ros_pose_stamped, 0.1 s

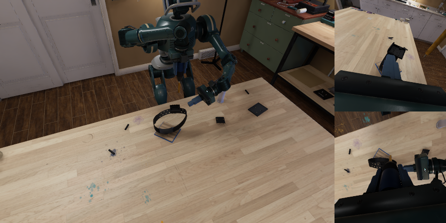R 485 -184 1130, -1 0 -100, 5 100 0, 38. L 573 -153 972, 3 -94 -33, -100 -4 0, 0. Base. Camera 1221 -545 1691, -64 26 -72, 37 93 0
right_pose: {position: {x: 0.4851, y: -0.1838, z: 1.1302}, orientation: {x: -0.024, y: -1.000, z: -0.002, w: 0.005}}
right_gripper: {position: 0.0377}
left_pose: {position: {x: 0.5733, y: -0.1528, z: 0.9723}, orientation: {x: 0.587, y: -0.568, z: 0.416, w: 0.400}}
left_gripper: {position: 0.0000}
base: {forward: 0.0000, left: 0.0000, turn_left: 0.000}

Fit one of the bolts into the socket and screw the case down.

right_pose: {position: {x: 0.5250, y: -0.2136, z: 1.1312}, orientation: {x: -0.037, y: -0.999, z: -0.003, w: 0.009}}
right_gripper: {position: 0.0277}
left_pose: {position: {x: 0.5778, y: -0.1709, z: 0.9593}, orientation: {x: 0.593, y: -0.565, z: 0.418, w: 0.393}}
left_gripper: {position: 0.0004}
base: {forward: 0.0000, left: 0.0002, turn_left: 0.000}
